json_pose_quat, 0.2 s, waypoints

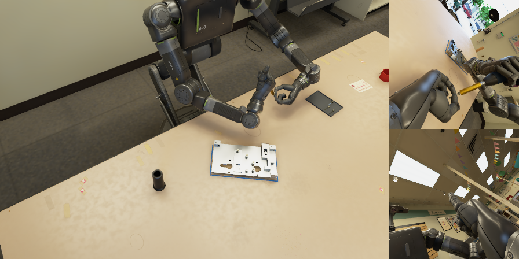R 374 42 256, -87 29 40, 49 64 60, 0, tips 67 94 79, 21 38 75, 5 33 71, -11 28 66, -28 40 74. L 416 124 85, -54 -84 -7, -80 48 37, 0, tips 18 -38 106, 19 -51 109, 6 -43 69, -10 -41 61, -22 -40 56. Base. Camera 1072 -720 1057, -54 35 -77, 54 84 0
{"right": {"position": [0.374, 0.042, 0.256], "rotation": [0.730, 0.106, -0.536, -0.411], "gripper": 0.000, "thumb": [0.067, 0.094, 0.079], "index": [0.021, 0.038, 0.075], "middle": [0.005, 0.033, 0.071], "ring": [-0.011, 0.028, 0.066], "little": [-0.028, 0.040, 0.074]}, "left": {"position": [0.416, 0.124, 0.085], "rotation": [0.650, 0.466, -0.562, 0.209], "gripper": 0.000, "thumb": [0.018, -0.038, 0.106], "index": [0.019, -0.051, 0.109], "middle": [0.006, -0.043, 0.069], "ring": [-0.010, -0.041, 0.061], "little": [-0.022, -0.040, 0.056]}, "base": [0.000, 0.000, 0.000]}

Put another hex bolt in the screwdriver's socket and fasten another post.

{"right": {"rotation": [0.728, 0.108, -0.537, -0.411], "thumb": [0.064, 0.096, 0.080], "index": [0.022, 0.039, 0.071], "middle": [0.005, 0.034, 0.065], "ring": [-0.011, 0.031, 0.061], "little": [-0.028, 0.040, 0.072]}, "left": {"position": [0.416, 0.122, 0.085], "thumb": [0.018, -0.039, 0.106], "index": [0.020, -0.049, 0.106], "little": [-0.021, -0.040, 0.055]}}
